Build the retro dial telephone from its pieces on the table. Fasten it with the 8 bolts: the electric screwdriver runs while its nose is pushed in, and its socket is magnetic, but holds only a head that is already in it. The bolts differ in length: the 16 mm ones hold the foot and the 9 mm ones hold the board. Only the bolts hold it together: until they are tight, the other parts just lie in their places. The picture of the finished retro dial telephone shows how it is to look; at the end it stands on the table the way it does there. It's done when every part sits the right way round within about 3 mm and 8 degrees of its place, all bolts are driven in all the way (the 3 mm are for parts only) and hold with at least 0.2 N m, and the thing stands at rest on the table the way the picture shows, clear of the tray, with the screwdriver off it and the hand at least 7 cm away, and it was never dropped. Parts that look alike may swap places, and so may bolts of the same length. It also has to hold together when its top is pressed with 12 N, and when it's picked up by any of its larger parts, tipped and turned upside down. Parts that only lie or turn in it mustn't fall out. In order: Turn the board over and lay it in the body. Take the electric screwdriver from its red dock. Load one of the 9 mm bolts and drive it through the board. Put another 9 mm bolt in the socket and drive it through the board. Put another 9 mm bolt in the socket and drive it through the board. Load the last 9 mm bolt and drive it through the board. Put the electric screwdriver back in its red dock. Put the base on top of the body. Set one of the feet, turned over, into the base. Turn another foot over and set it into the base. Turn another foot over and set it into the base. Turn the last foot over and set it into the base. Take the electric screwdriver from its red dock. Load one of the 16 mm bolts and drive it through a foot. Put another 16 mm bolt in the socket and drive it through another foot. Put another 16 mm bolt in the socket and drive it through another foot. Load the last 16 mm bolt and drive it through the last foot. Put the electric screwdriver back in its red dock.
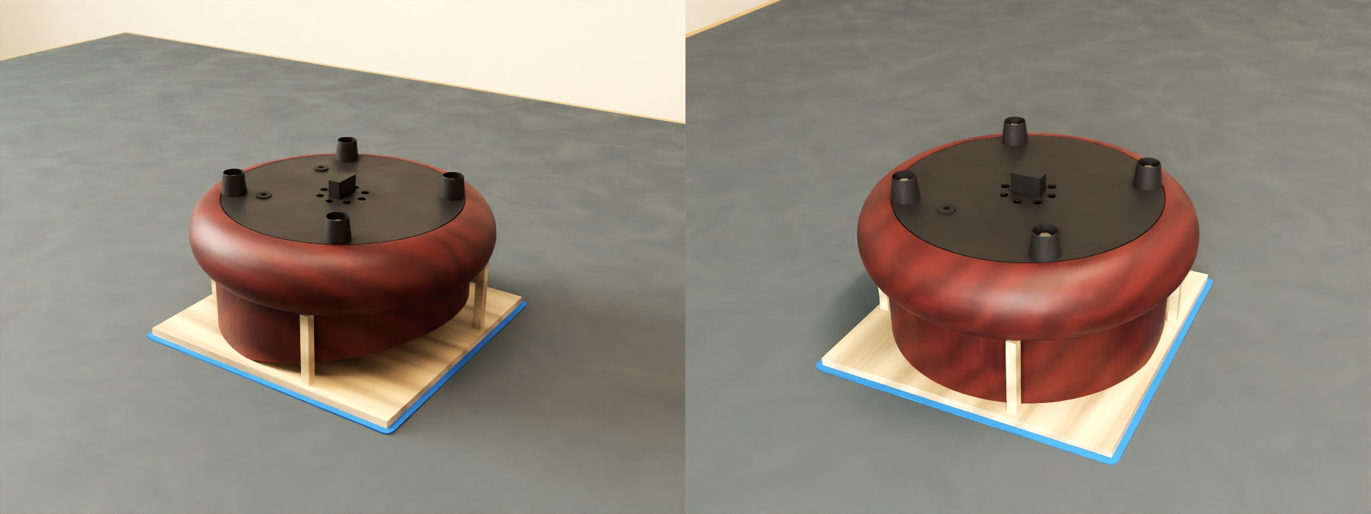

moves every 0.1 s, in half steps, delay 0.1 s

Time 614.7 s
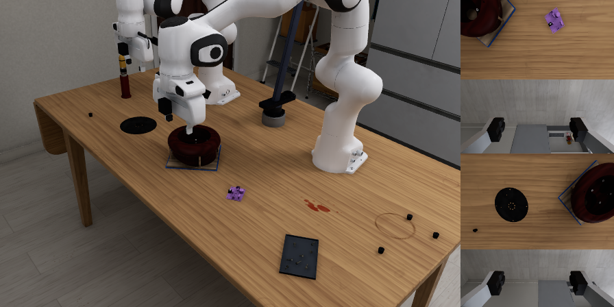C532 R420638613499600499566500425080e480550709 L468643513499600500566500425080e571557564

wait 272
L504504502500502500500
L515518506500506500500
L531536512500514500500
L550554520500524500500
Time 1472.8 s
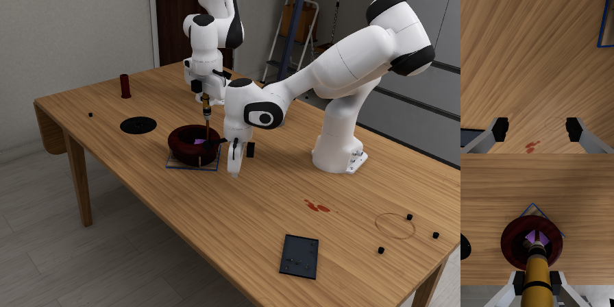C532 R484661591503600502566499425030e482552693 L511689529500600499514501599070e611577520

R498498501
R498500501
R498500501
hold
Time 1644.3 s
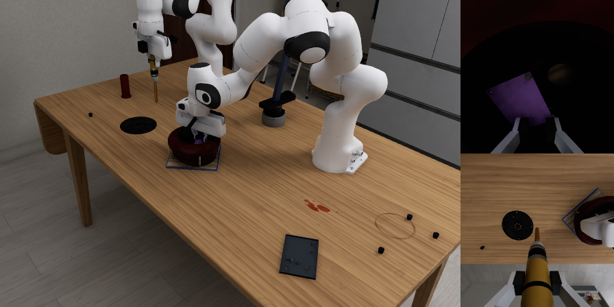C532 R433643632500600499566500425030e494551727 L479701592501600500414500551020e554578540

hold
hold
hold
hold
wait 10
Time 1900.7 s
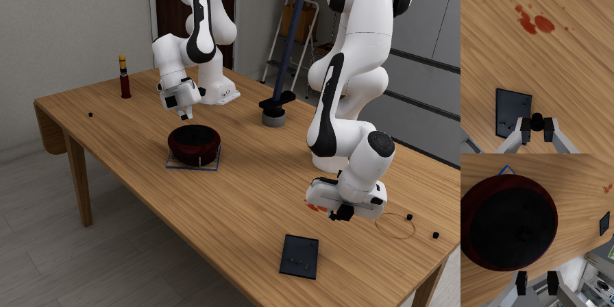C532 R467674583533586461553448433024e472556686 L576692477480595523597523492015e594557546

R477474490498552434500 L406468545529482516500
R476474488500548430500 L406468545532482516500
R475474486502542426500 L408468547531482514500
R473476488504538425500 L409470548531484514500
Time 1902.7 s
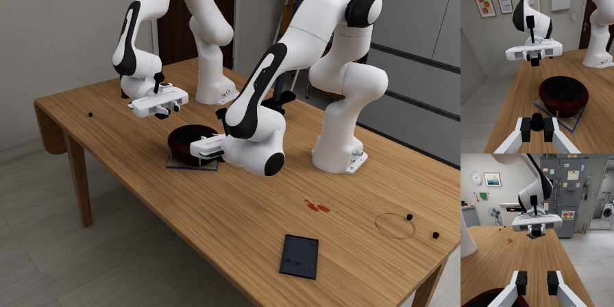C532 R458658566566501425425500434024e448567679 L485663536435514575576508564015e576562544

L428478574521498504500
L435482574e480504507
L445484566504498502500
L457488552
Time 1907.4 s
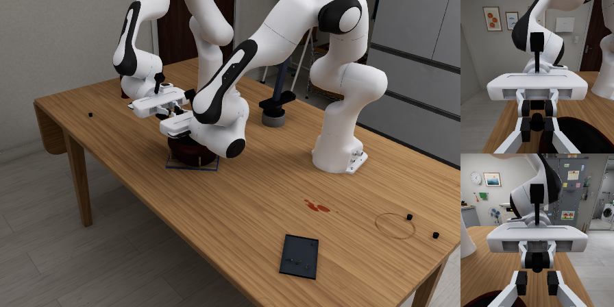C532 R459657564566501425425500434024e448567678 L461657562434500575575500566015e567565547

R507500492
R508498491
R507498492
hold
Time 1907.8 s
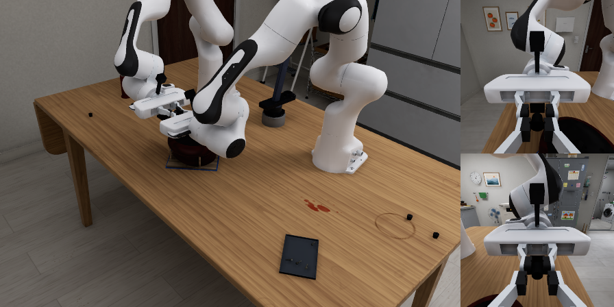C532 R461657563566501425425500434024e448568678 L461657562434500575575500566015e567565547

hold
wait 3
R500500500500500500495
hold
R500500500500500500495
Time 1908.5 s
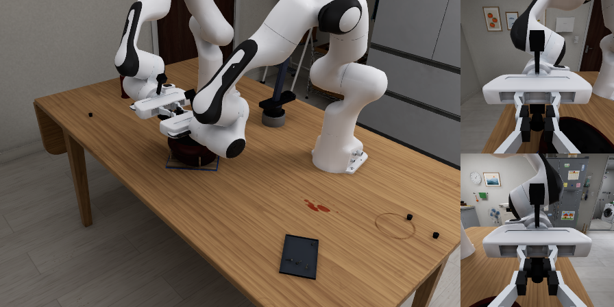C532 R461657562566501425425500434022e448568677 L461657562434500575575500566015e567565547

R500500500500500500495
R500500500500500500495
R500500500500500500495
hold
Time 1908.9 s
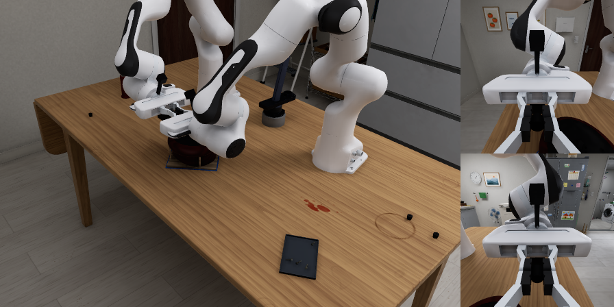C532 R461657562566501425425500434014e448568677 L461657562434500575575500566015e567565547

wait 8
L500500500500500500515
L500500500500500500512
hold
hold
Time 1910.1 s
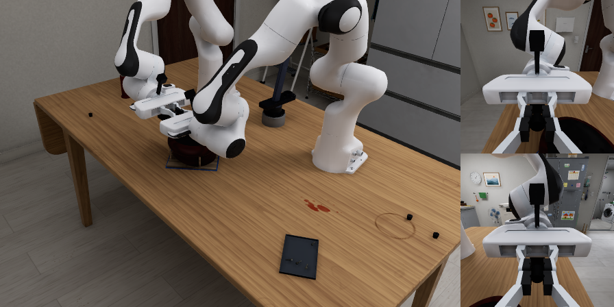C532 R461657562566501425425500434014e448568677 L461657562434500575575500566025e567565547

hold
hold
L503500498
L508500491
L514500485
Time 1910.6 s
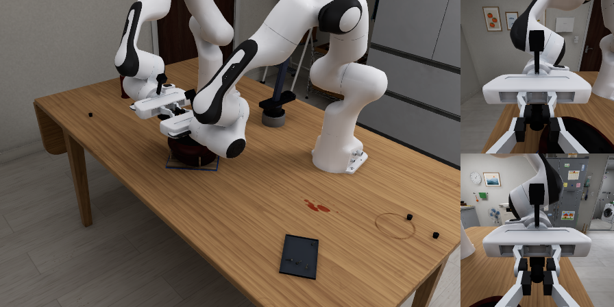C532 R461657562566501425425500434014e448568677 L461657562434500575575500566027e567565547

L512500483
L510500487
hold
hold
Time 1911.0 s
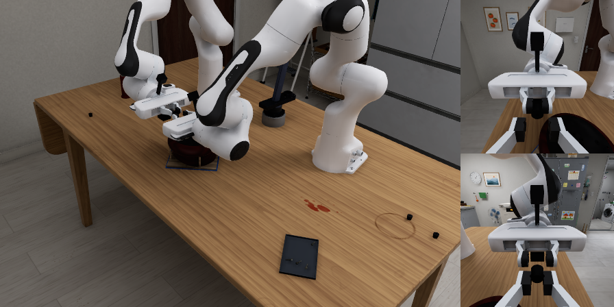C532 R461657562566501425425500434014e448568677 L464657559434500575575500566027e568564547

hold
L500500500
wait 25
R496500505500500503500 L504500492499500498500
R490502520502500506500 L513504470496500498500
R488508537508500517500 L526510445492500496500
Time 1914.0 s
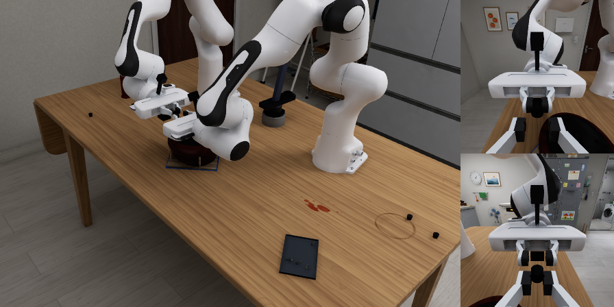C532 R461657563566502425425499434014e448568678 L464657559434500575575500566027e569564547

R498516551515498536500 L542514426486500495500
R516520555522494556500 L555516416481500494500
R535524556528488571500 L565518416476502491500
R546528555533484578500 L573518423473502490504
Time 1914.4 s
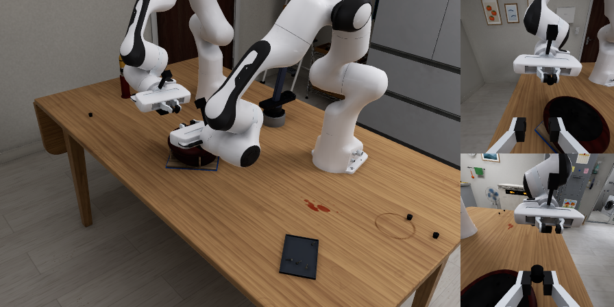C532 R460660572564524427427488433014e457560684 L472660544434509574575504566027e572563545

R554530552536480578500 L577518430473502490500
R554530545536476575500 L579520436473504490500
R549528536534476565500 L572518446476504491497
R544526529532476556500 L565514454478504491500
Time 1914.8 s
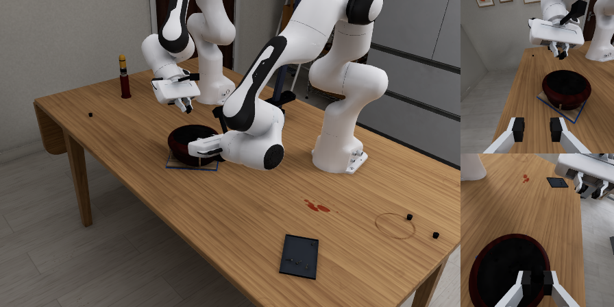C532 R470666583547570447449472418013e474554690 L488664529436528572577512563031e578560547

R542524526529478548500 L560514460481502492500
R538524521528478544500 L558512464482502493500
R537526520527476540500 L559512468484504492500
R536532521528476537500e507506482 L562512466481504492500
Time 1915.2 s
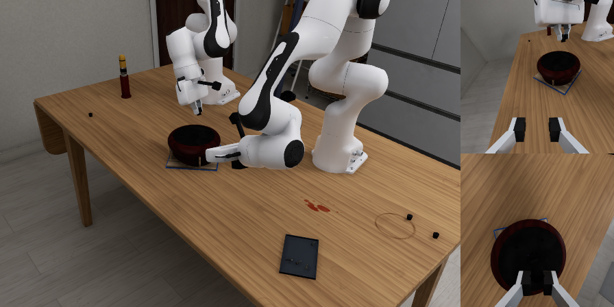C532 R478671588525592471473478406013e479553691 L501667520439541568578517560028e582558549

R536540525532474536500 L576514461478506491500
R534548525531476534500 L589518456474506489500
R522546519520484523500 L596520455475506486500
R514540512 L596518458473506488500
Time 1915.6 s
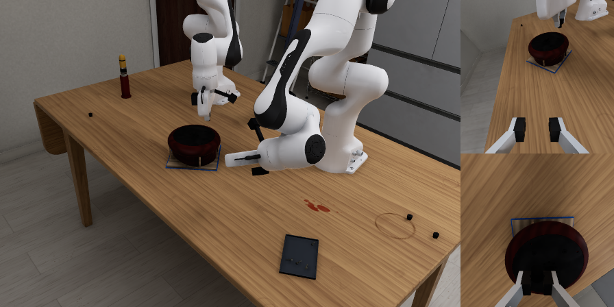C532 R486679593503600495494496400013e480555686 L517670512444554563581520555028e587556552

R506534505 L600520460474508489500
R506526501 L602520463475508486500
R502514499 L603522468475508486500
R500504500 L602520469475508486500
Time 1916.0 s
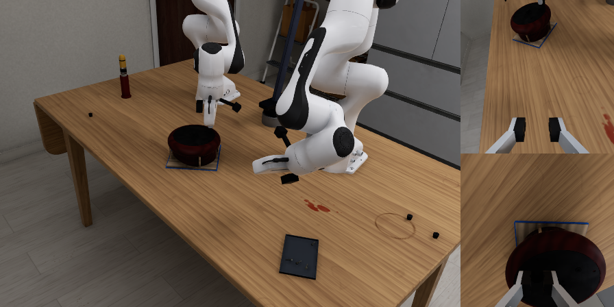C532 R488686594499600498497498400013e479557680 L538674503452569554586523546028e592554556

L604522472475508486500
L604520472475510486500
L605520477475510484500
L604522479475510484500
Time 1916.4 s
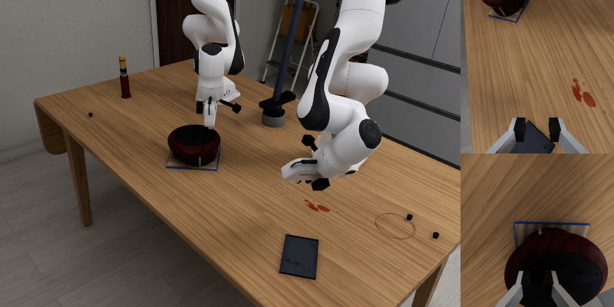C532 R488687594499600498497498400013e478558680 L559678497461582542590523537028e596552559

L604522482475510484500
L604524485476508485500
L603524488478510484500
L604526489477510482500
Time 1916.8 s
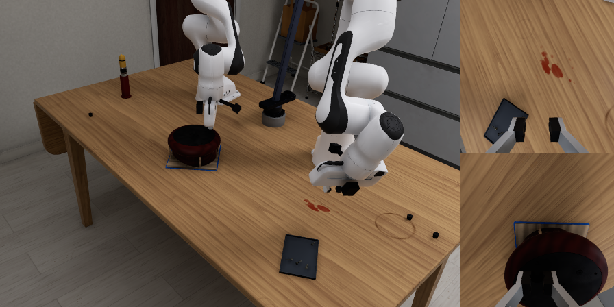C532 R488687594499600498497498400013e478558680 L581682493473592530594519527028e600551562

L607526493477510482500
L608526497477510482500
L608526501477510482500
L606528505478510481500
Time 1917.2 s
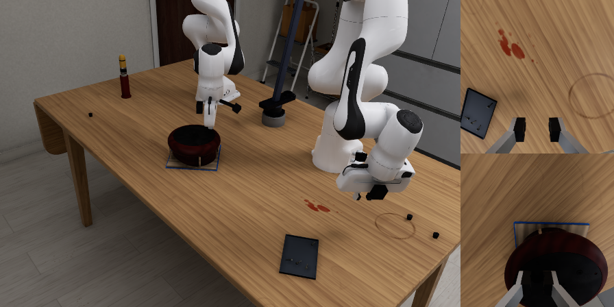C532 R488687594499600498497498400013e478558680 L604688491485598516598512517028e603551562

L606530511480510483500
L603532518484508485500
L601534525487504490500
L594534529492502493500
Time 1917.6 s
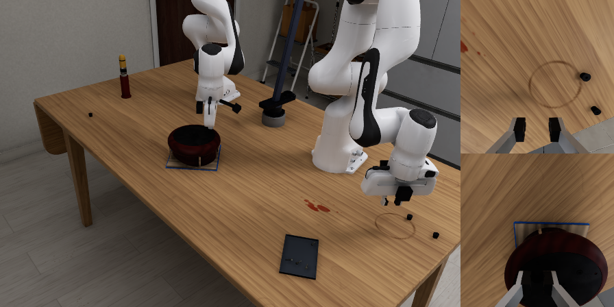C532 R488687594499600498497498400013e478558680 L626693493497600503600503508028e607552558

L585532534
L568530531
L544530522
L520528510
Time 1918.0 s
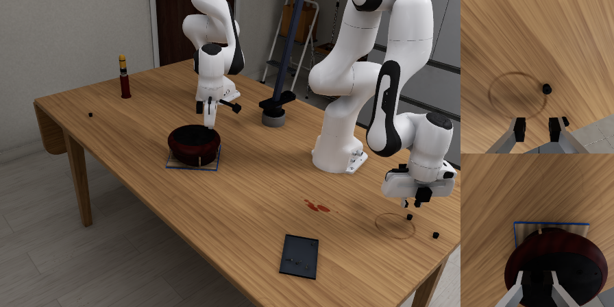C532 R488687594499600498497498400013e478558680 L643700499499600500600501507028e611555552

L507518502
hold
L500500500
hold
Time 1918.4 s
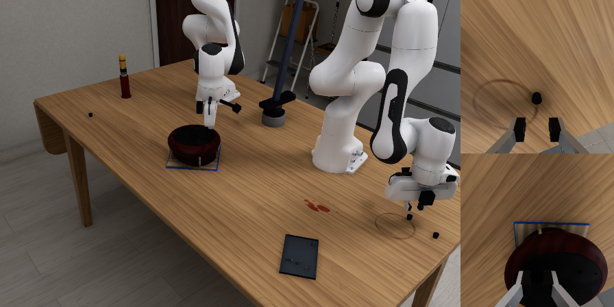C532 R488687594499600498497498400013e478558680 L646704500500600500600501507028e613557547

hold
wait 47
R500502500
R500506500
R500508500
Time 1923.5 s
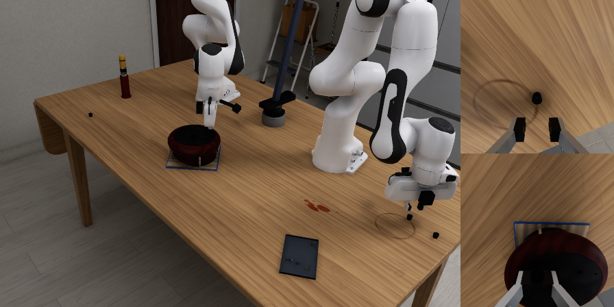C532 R488687594499600498497498400013e478558680 L646703500500600500600500507028e613557547

R498508501
R498508501
R500508500
R500506500
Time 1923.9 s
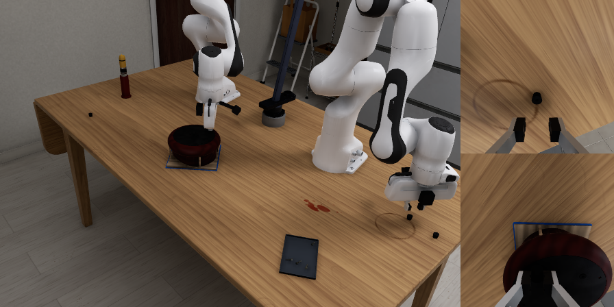C532 R488689595499600498497498400013e478558679 L646703500500600500600500507028e613557547

hold
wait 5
R500502500
R500504500
R500506500
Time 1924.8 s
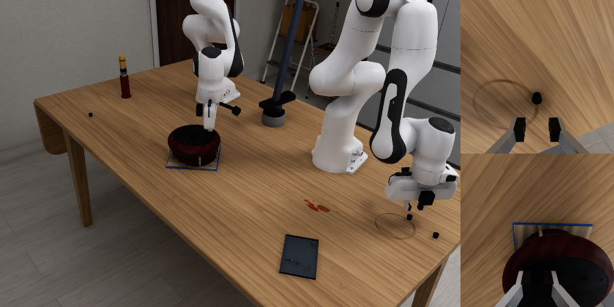C532 R488690595499600498497498400013e478559678 L646703500500600500600500507028e613557547

R500504500
R500504500
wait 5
R500504500500500500515
R500504500500500500511
hold
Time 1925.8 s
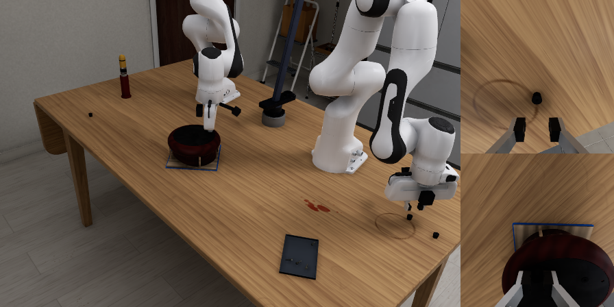C532 R488690594499600498497498400017e478559678 L646703500500600500600500507028e613557547

hold
hold
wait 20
L500502500
L499516506e513508488
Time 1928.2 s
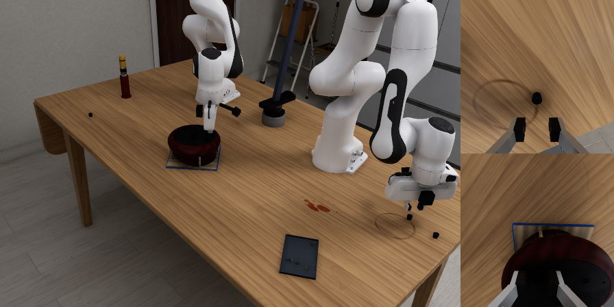C532 R488691595499600498497498400024e478559677 L646703500500600500600500507028e613557547

L497530510
L496534508
L497528502
L501522502
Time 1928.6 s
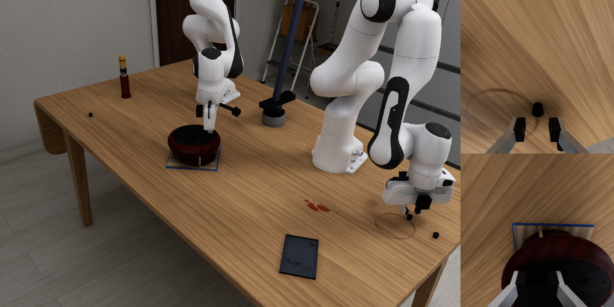C532 R488691595499600498497498400024e478559677 L645709501500600500600500507028e616560543

L501516502
L502512499
L500510500
hold
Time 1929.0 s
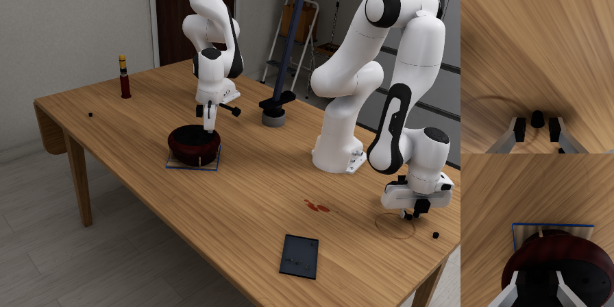C532 R488691595499600498497498400024e478559677 L646712502500600500600500507028e618562539

L500502500
hold
hold
hold
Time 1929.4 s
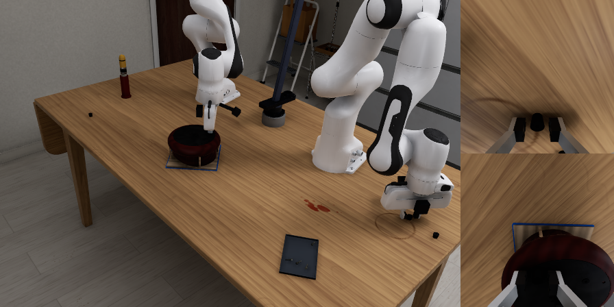C532 R488691595499600498497498400024e478559677 L646713502500600500600500507028e619563539

hold
L500500500500500500495
hold
L500500500500500500495
L500500500500500500495
L500500500500500500495
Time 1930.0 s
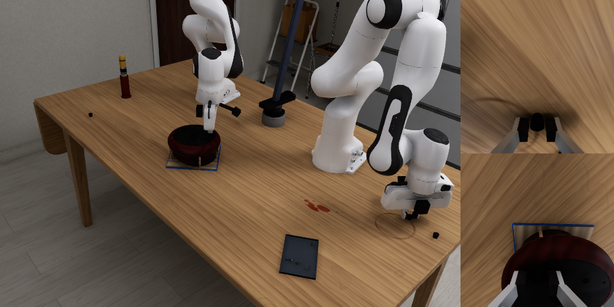C532 R488691595499600498497498400024e478559677 L646713502500600500600500507020e619563539

L500500500500500500495
L500500500500500500495
hold
L500500500500500500495
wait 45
R500488500 L497488500
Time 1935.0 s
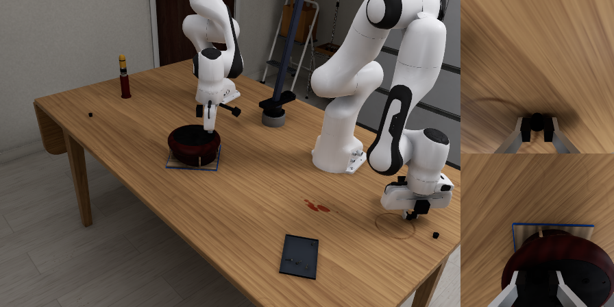C532 R488691595499600498497498400024e478559677 L646713502500600500600500507015e619563539

R499472498 L493472498
R494458495494504495500 L476462485
R487454492489508488500 L452464473503500500500
R482458489483514480500 L437470470505498504500
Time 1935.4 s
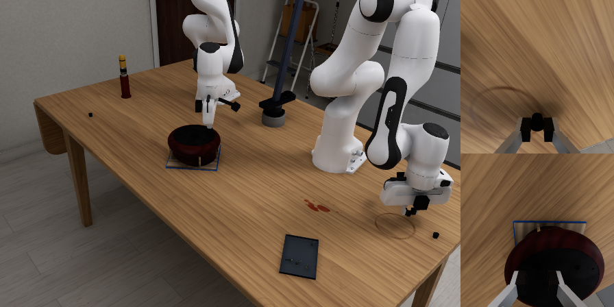C532 R487684594502600495495495400024e478557681 L642707500500600499600500508015e615560543

R478464487477518472500 L438476474508498507500
R475468486474522469500 L442478479509496508500
R473470488473522470500 L442478479512496509500
R473472488474520469500 L444478482513494510500
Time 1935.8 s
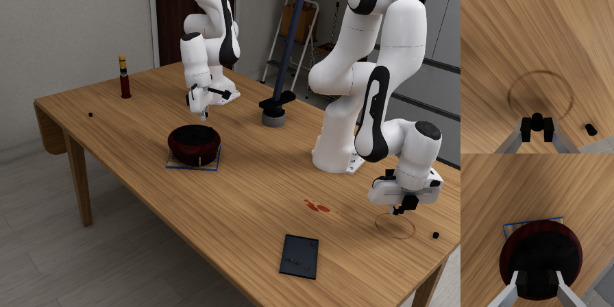C532 R482677591519596477480481404024e479554688 L629702495495600505599504511015e608556548

R470474487476520465500 L444478485511494512500
R469476486478520464500 L443480488511494512500
R461472482474522455500 L428476487514494512500
R452466476468524441500 L409470488521492514500
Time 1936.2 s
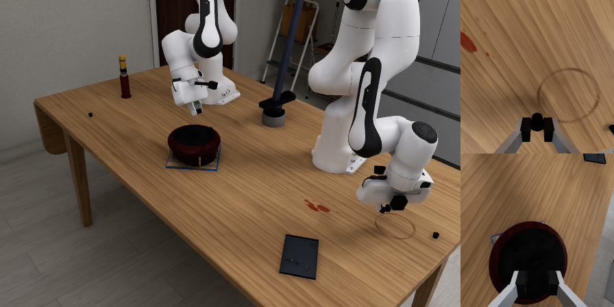C532 R476671589536583457461472412024e479553691 L617698492488598513598510516015e605555551

R442464469466526431500 L398468491522490516500
R439464466465522426500 L398468497523490518500
R440464463468518424500 L396470501523490518500
R440466460470514423500 L394470502524490515500
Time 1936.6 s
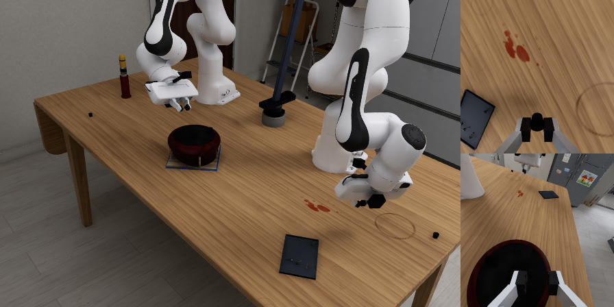C532 R466665584556551435437476426024e470555690 L599692491478594525596516524015e602554553

R449470456473508430500 L395472506524490515500
R461474452477504442500 L393472510525490516500
R482480453485500464500 L392474513525490516500
R498488461 L396476515525492516500
